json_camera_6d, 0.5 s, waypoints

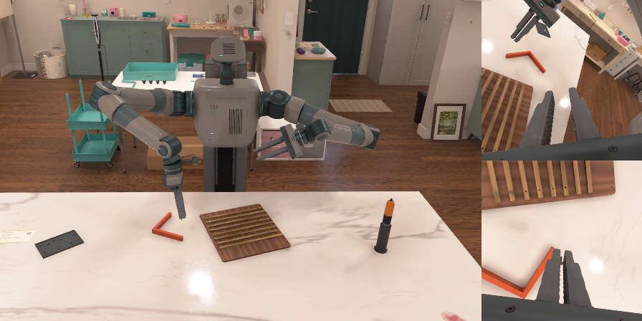R -216 199 1582, 14 95 28, 8 28 -96, 6. L 69 -23 1705, -92 37 15, -31 -90 31, 24. Base. Camera 1775, 3 -89 -45
{"right": {"position": [-0.216, 0.199, 1.582], "rotation": [0.987, -0.155, 0.034, 0.076, 0.276, -0.958], "gripper": 0.006}, "left": {"position": [0.069, -0.023, 1.705], "rotation": [-0.250, -0.242, -0.938, -0.308, -0.898, 0.314], "gripper": 0.024}, "base": [0.000, 0.000, 0.000]}

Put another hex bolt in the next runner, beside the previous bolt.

{"right": {"position": [-0.121, 0.209, 1.665], "rotation": [0.947, -0.159, 0.278, 0.320, 0.416, -0.851], "gripper": 0.000}, "left": {"position": [0.070, -0.024, 1.705], "rotation": [-0.249, -0.243, -0.937, -0.307, -0.898, 0.315], "gripper": 0.024}, "base": [0.000, 0.000, 0.000]}
